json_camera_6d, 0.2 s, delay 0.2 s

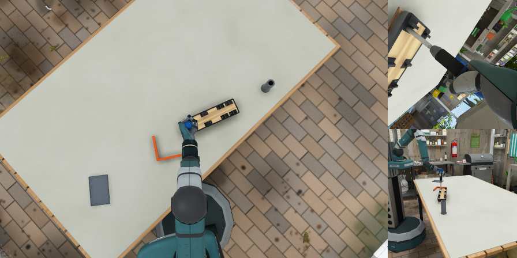R 14 -57 1188, 59 -73 36, -81 -51 28, 0, tips 36 63 102, 20 35 71, 5 37 69. Base. Camera 1386, 1 -11 -99
{"arm": {"position": [0.014, -0.057, 1.188], "rotation": [0.022, 0.457, 0.889, -0.810, -0.514, 0.284], "gripper": 0.000, "thumb": [0.036, 0.063, 0.102], "index": [0.020, 0.035, 0.071], "middle": [0.005, 0.037, 0.069]}, "base": [0.000, 0.000, 0.000]}

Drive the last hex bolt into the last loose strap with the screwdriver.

{"arm": {"position": [0.017, -0.056, 1.193], "rotation": [0.028, 0.447, 0.894, -0.806, -0.518, 0.285], "gripper": 0.000, "thumb": [0.034, 0.065, 0.101], "index": [0.021, 0.045, 0.058], "middle": [0.006, 0.045, 0.054]}, "base": [0.000, 0.000, 0.000]}
